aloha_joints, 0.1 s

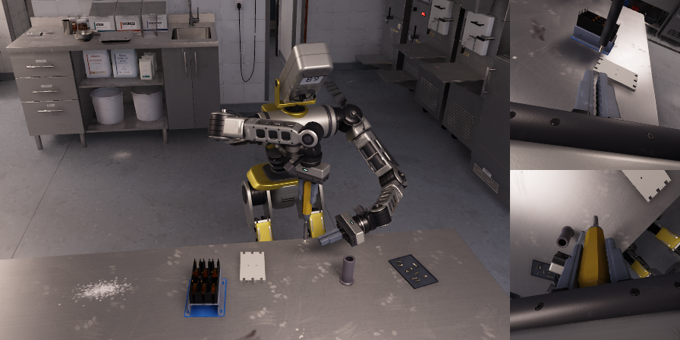R joints 121 25 -105 79 -63 94 102, 484 -119 1082, 0 0 -100, -78 -63 0, 28. L joints 46 23 -52 83 -69 52 -63, 484 -56 907, 1 -97 -26, -100 -3 6, 6. Torso joints 367. Base. Camera 1615 -610 1864, -84 24 -49, 28 96 0
[0.796, 0.410, -0.905, 1.445, -1.199, 0.910, -1.098, 0.05, 2.113, 0.440, -1.836, 1.380, -1.091, 1.649, 1.782, 0.25, 0.367, 0.000, 0.000, 0.000]

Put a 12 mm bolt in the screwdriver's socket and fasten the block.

[0.905, 0.504, -0.966, 1.461, -1.205, 0.965, -0.727, 0.06, 2.111, 0.549, -1.852, 1.404, -1.126, 1.666, 1.702, 0.00, 0.367, 0.000, 0.000, 0.000]
